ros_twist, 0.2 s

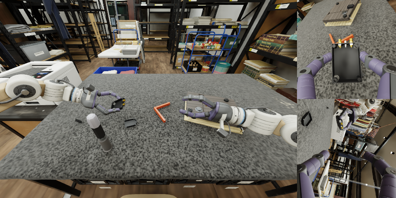R 404 -141 997, 35 93 -5, -20 13 97, 66, tips 0 -41 146, 0 41 146. L 476 147 942, 20 -86 -47, -96 -7 -28, 48, tips 0 32 146, 0 -33 146. Base. Head 0 39. Camera 120 0 1262, 78 0 -63, 0 -100 0

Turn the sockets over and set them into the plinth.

right_twist: {linear: {x: -0.013, y: 0.031, z: 0.023}, angular: {x: -0.35, y: -1.09, z: 0.15}}
right_gripper: {position: 0.067}
right_thumb: {thumb_x: 0.000, thumb_y: 0.000, thumb_z: 0.000}
right_index: {index_x: 0.000, index_y: 0.000, index_z: 0.000}
left_twist: {linear: {x: -0.044, y: -0.079, z: 0.060}, angular: {x: -0.33, y: -0.19, z: -0.35}}
left_gripper: {position: 0.033}
left_thumb: {thumb_x: 0.000, thumb_y: 0.000, thumb_z: 0.000}
left_index: {index_x: 0.000, index_y: 0.000, index_z: 0.000}
cmd_vel: {linear: {x: 0.000, y: 0.000}, angular: {z: 0.00}}
head: {pan: 0.00, tilt: 0.00}
